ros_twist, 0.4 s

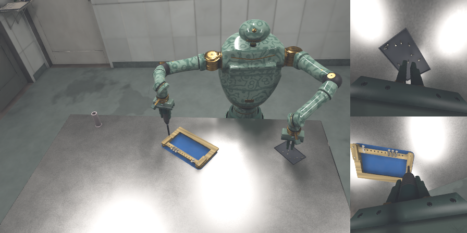R 453 -518 211, 2 0 -100, -28 -96 0, 35. L 559 175 49, 0 1 -100, -22 -97 -1, 11. Base. Camera 1646 -253 1282, -74 -13 -66, -8 99 -11

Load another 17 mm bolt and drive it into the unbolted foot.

right_twist: {linear: {x: 0.000, y: -0.003, z: -0.013}, angular: {x: 0.00, y: 0.00, z: 0.00}}
right_gripper: {position: 0.025}
left_twist: {linear: {x: 0.000, y: 0.000, z: 0.000}, angular: {x: 0.00, y: 0.00, z: 0.00}}
left_gripper: {position: 0.011}
cmd_vel: {linear: {x: 0.000, y: 0.000}, angular: {z: 0.000}}
